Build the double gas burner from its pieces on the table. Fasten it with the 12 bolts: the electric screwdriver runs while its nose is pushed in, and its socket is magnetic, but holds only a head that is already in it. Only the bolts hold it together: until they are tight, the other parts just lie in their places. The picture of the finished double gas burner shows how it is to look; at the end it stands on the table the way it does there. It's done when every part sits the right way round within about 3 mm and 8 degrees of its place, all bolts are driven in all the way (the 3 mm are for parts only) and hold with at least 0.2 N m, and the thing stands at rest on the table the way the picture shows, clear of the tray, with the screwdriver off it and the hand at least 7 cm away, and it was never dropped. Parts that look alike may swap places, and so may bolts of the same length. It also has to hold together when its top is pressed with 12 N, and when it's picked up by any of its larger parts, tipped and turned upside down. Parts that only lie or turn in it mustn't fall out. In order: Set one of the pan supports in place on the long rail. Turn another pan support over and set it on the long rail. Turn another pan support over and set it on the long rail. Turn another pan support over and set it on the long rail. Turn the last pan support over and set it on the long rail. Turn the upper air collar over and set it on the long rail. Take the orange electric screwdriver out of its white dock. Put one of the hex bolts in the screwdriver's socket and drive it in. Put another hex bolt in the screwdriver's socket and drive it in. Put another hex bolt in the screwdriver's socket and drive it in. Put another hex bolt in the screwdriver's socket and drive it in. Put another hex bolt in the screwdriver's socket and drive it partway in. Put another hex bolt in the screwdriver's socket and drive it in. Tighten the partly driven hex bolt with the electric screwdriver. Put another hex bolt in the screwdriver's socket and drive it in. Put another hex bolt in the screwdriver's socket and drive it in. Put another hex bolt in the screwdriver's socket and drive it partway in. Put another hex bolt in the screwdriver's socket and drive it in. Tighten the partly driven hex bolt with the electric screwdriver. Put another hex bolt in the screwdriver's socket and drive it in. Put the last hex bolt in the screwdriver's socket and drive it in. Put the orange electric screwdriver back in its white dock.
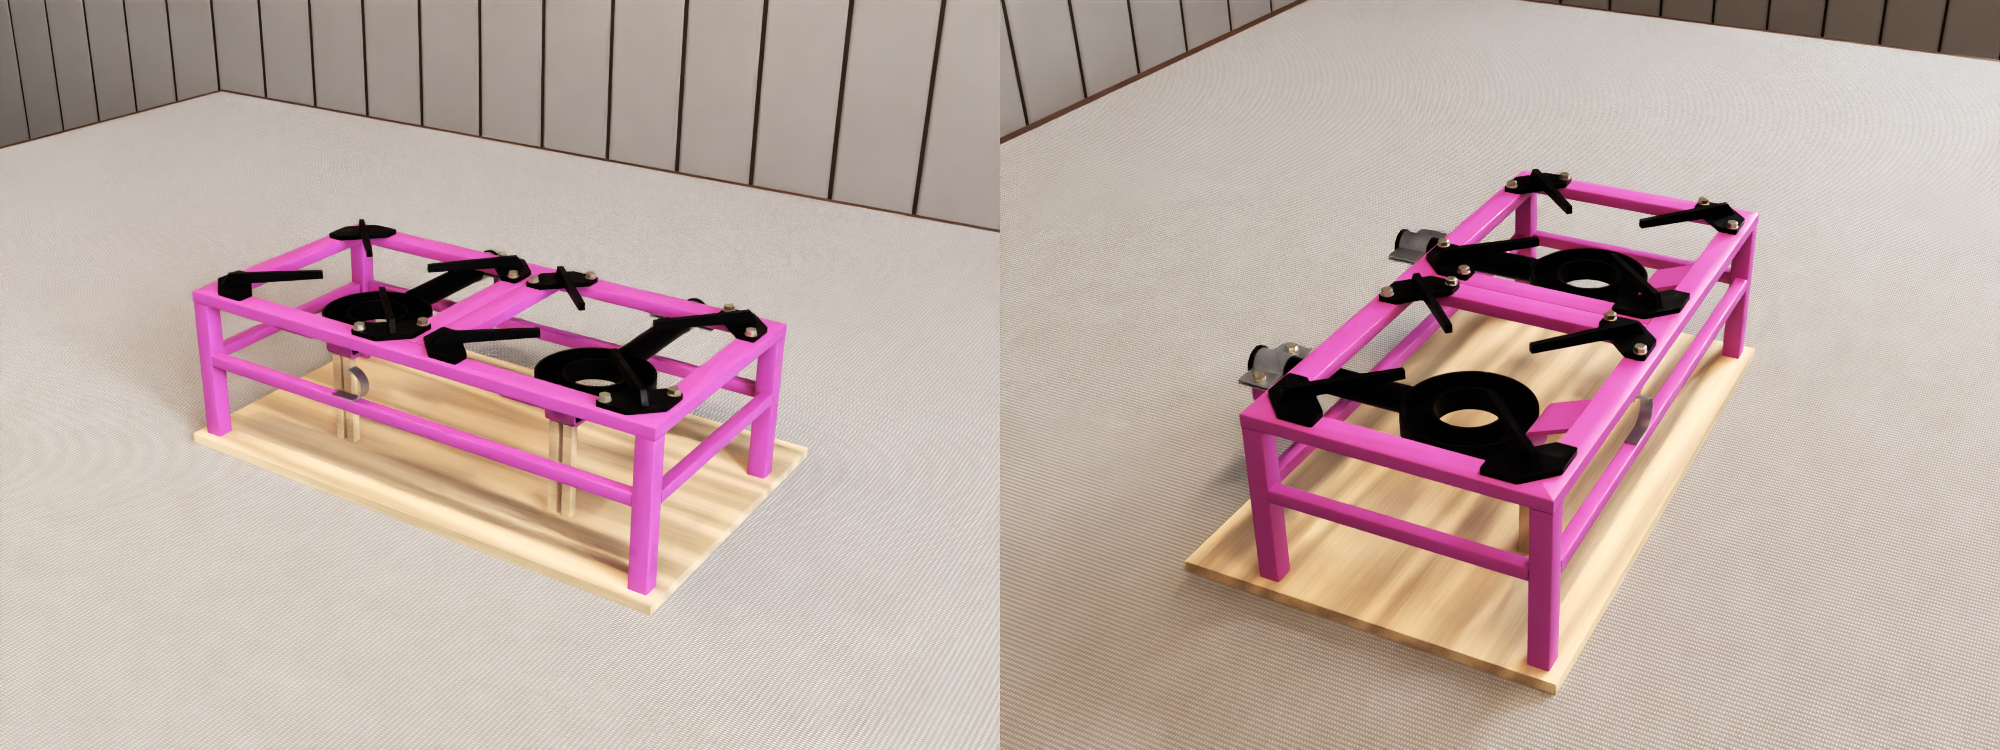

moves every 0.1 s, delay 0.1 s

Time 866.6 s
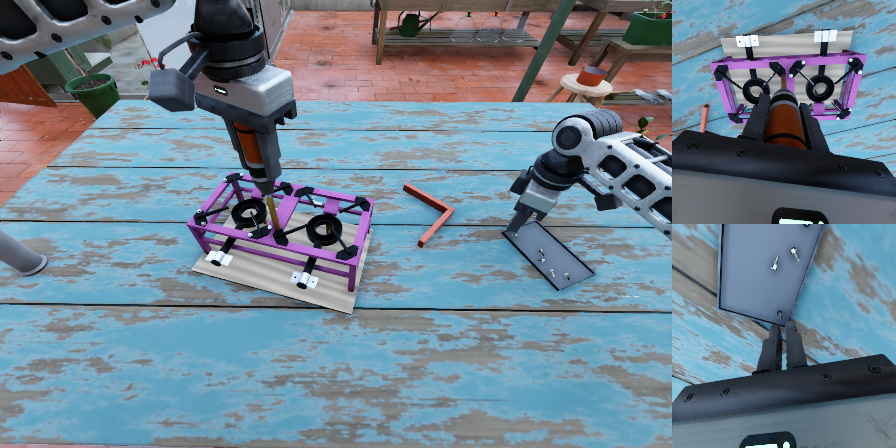C550 R594610341501600500437501423007e613558271 L475559324500600500415500553034e409520298 E500550

L500504500
hold
hold
L500504500
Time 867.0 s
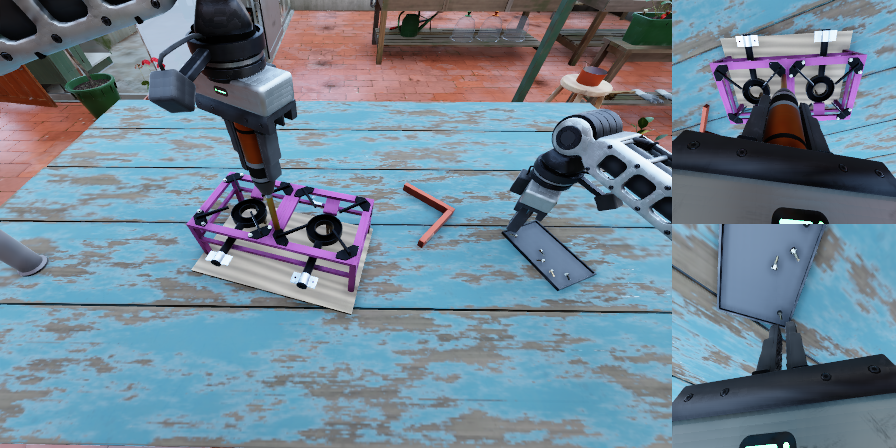C550 R594610341501600500437501423007e613558271 L475559324500600501415500553034e409520298 E500550

L500505500
hold
hold
hold
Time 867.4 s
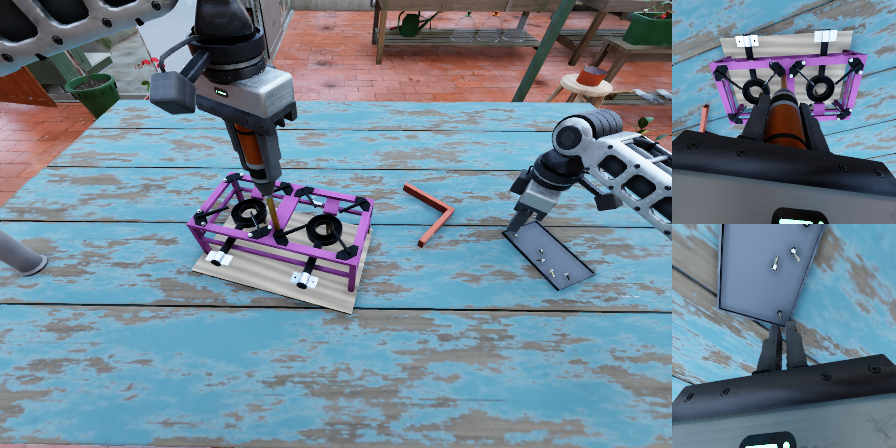C550 R594610341501600500437501423007e613558271 L475559324500600501415500553034e409520298 E500550

hold
hold
L500504501
hold
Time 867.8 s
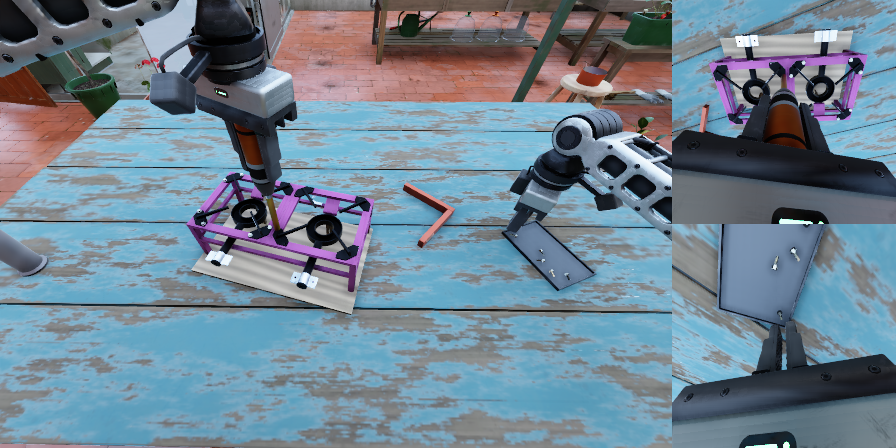C550 R594610341501600500437501423007e613558271 L475559324500600501415500553034e409520298 E500550

L500504500
hold
hold
hold
